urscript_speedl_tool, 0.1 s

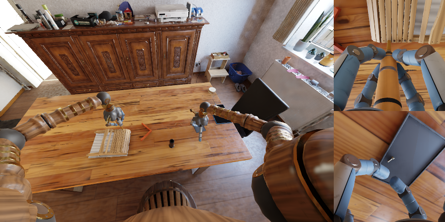R 288 957 558, 0 100 -1, 100 0 -4, 9, tips 0 -14 163, 146 0 157, 0 14 163, -144 0 159. L -391 809 509, 0 100 0, -68 0 -73, 23, tips 0 21 178, 23 0 179, 0 -22 178, -20 1 178. Base. Camera 992, 0 79 61, 100 0 0

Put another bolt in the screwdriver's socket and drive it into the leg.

speedl(in_tool([0.000, 0.000, 0.000, 0.00, 0.00, 0.00]), a=5) # right
rq_move(244) # right
set_thumb([0.000, 0.000, 0.000]) # right
set_index([0.000, 0.000, 0.000]) # right
set_middle([0.000, 0.000, 0.000]) # right
set_ring([0.000, 0.000, 0.000]) # right
speedl(in_tool([0.000, 0.000, 0.000, 0.00, 0.00, 0.00]), a=5) # left
rq_move(244) # left
set_thumb([0.000, 0.000, 0.000]) # left
set_index([0.000, 0.000, 0.000]) # left
set_middle([0.000, 0.000, 0.000]) # left
set_ring([0.000, 0.000, 0.000]) # left
set_base([0.000, 0.000, 0.00])
